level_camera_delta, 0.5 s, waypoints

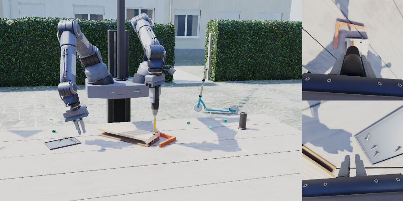R -331 491 1371, 25 97 6, -96 26 -12, 12. L 24 323 1370, 1 100 0, -53 0 -85, 36. Base. Camera 538, 0 23 97, 100 -2 0

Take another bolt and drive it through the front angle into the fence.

R448511499498541529500 L500499500500500500484 B500500500
